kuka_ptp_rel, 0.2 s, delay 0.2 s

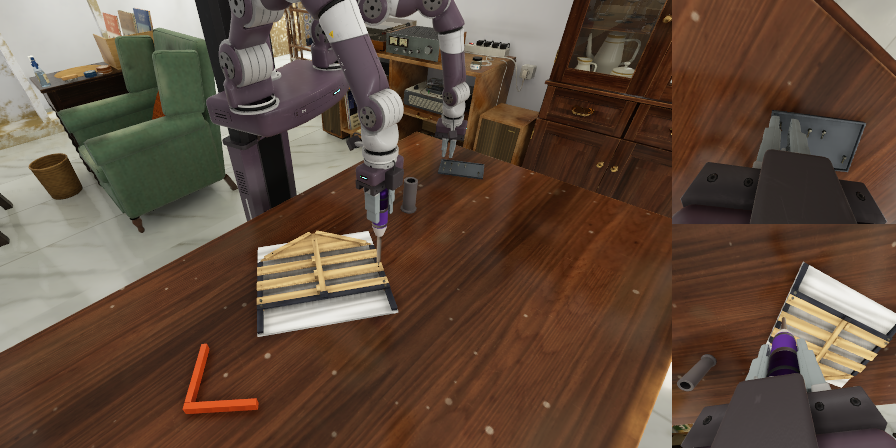R joints 13 34 26 87 0 32 0, 480 -283 952, 2 0 -100, -22 -97 0, 35. L joints 13 67 5 95 -38 16 122, 449 319 802, -2 16 -99, 99 16 0, 14. Torso joints 776. Base. Camera 753 -846 1423, -44 64 -63, 84 53 -5

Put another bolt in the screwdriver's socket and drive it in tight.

R: PTP_REL {A1 0.00, A2 -0.07, A3 0.13, A4 0.15, A5 0.00, A6 -0.22, A7 0.00}
R: GRIP(0.0)
